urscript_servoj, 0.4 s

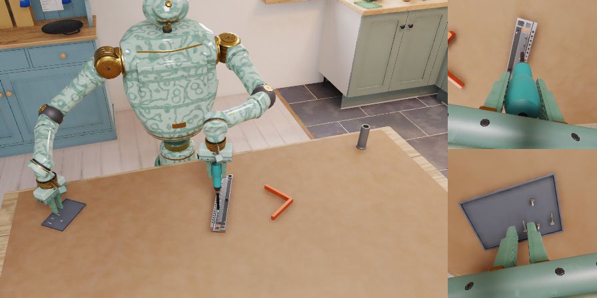R joints 4 55 0 91 88 -106 -18, 372 -515 43, 0 0 -100, 79 -61 0, 16. L joints 80 15 -73 77 114 -122 80, 537 68 208, 0 0 -100, -35 -94 -1, 37. Torso joints 343. Base. Camera 1577 -175 1108, -78 20 -60, 26 97 -1
servoj([0.0706, 0.9541, -0.0080, 1.5858, 1.5377, -1.8478, -0.3078]) # right
rq_move(219) # right
servoj([1.3987, 0.2609, -1.2657, 1.3358, 1.9823, -2.1323, 1.3936]) # left
rq_move(169) # left
set_torso([0.343])
set_base([0.000, 0.000, 0.0000])

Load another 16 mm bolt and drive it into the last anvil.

servoj([0.0697, 0.9542, -0.0073, 1.5859, 1.5380, -1.8474, -0.3083]) # right
servoj([1.3921, 0.2612, -1.2662, 1.3367, 1.9741, -2.1261, 1.3901]) # left
rq_move(192) # left
